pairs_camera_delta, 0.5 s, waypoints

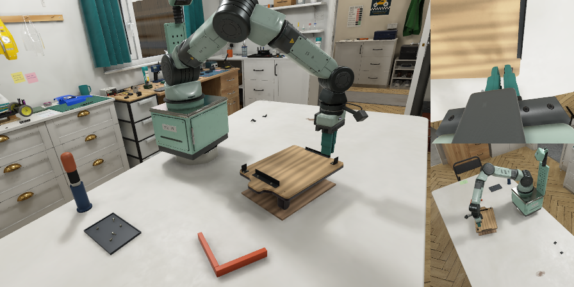R 356 19 825, 7 91 40, 72 -33 62, 11. Camera 517, -8 -91 -41

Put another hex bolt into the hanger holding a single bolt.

position x=-156 y=-2 z=-14 rotation rx=+8.1 ry=+29.6 rz=+16.2
